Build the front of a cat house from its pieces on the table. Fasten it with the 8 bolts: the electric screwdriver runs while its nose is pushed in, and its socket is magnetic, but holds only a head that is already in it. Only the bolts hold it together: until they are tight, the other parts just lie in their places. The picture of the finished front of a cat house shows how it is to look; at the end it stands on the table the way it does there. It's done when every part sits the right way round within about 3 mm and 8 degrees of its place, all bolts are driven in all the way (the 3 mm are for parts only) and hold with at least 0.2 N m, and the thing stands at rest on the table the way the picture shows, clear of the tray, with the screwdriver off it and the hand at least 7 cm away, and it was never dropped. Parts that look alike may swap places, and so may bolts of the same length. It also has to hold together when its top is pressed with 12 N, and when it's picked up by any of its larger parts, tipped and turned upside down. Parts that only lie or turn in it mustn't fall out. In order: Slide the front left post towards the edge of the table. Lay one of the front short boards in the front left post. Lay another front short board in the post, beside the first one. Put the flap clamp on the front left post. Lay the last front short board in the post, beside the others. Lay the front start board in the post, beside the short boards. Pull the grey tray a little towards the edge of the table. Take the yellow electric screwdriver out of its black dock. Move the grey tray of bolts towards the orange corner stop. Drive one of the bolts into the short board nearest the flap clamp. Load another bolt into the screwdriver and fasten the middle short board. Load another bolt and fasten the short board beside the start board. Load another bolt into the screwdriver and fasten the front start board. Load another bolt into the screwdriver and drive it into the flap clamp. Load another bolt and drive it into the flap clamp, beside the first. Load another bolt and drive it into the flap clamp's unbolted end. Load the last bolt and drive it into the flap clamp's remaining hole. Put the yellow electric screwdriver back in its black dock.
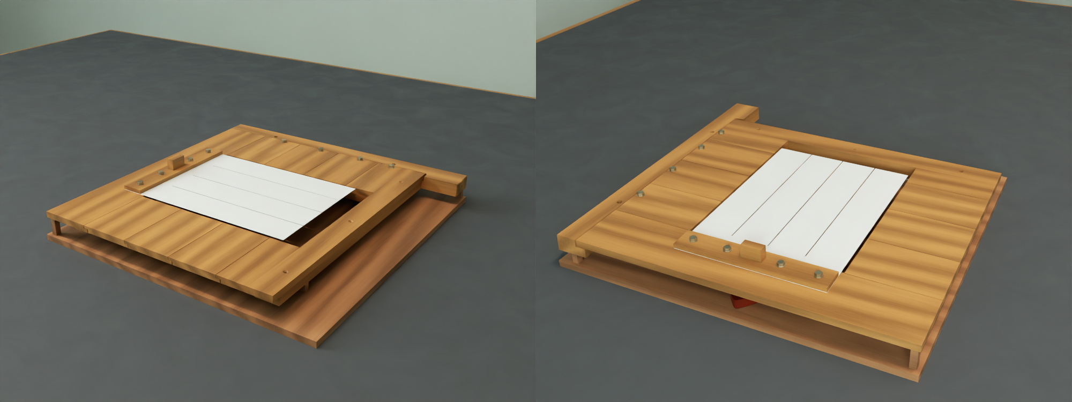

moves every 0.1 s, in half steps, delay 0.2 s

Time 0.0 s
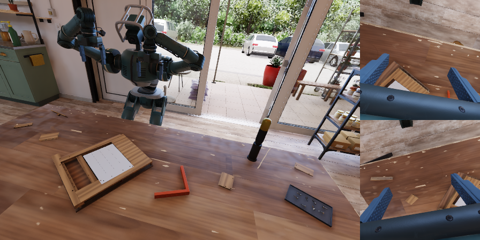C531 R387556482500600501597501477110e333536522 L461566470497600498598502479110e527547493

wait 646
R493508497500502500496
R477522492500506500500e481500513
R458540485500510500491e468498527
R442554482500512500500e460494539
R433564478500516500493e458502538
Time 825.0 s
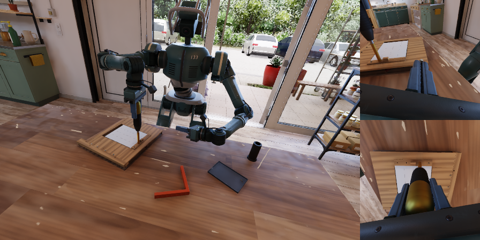C531 R458592408500600501477501403036e411549467 L504616422414517547550530581001e599605455

R500498500
R500490500
R500482500
R500480500
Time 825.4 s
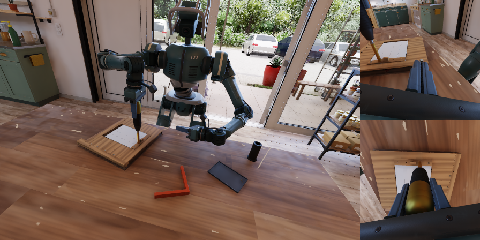C531 R458592408500600501480501402036e411549467 L504616422414517547550530581001e600605455

hold
hold
hold
R500498500
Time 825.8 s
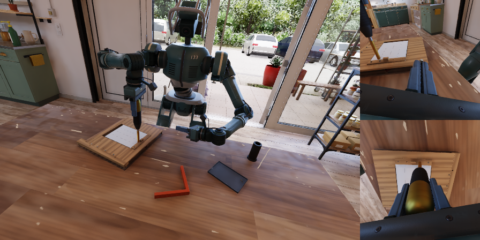C531 R458590408500600501479501402036e411548467 L504616422414517547550530581001e600605455

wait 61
R500494500
R500480500
R503460504
R522440510500510500500
R543432516500522500500e520448494
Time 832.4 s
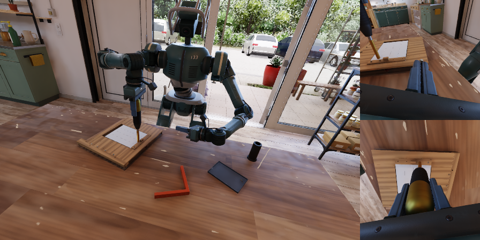C531 R458589408500600501479501402036e412548466 L504616422414517547550530581001e599605455

R569444523500534500500
R582466527500542500500
R593476533500546500500
R595474533500546500500e549472481
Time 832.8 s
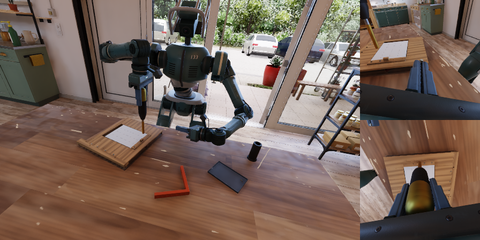C531 R465577411500600500466501406036e415539465 L504616422414517547550530581001e599604455

R597474539500546500500
R591478536500546500500
R589482535500546500500
R586482534500544500500
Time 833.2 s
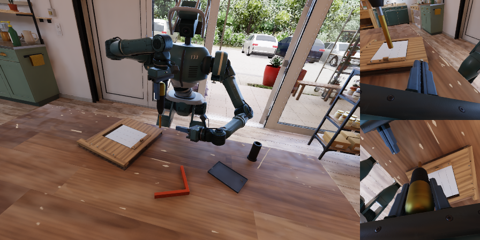C531 R485572419500600500437500423036e426534461 L504616422414517547550530581001e599604455

R564492528500532500500
R534504516500518500500
R512508508501508498500
hold
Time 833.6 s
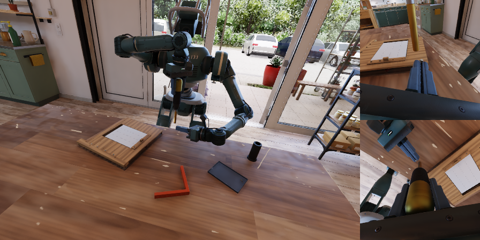C531 R502569426500600500417500444036e437530458 L504616422414517547550530581001e599604455

hold
hold
hold
hold
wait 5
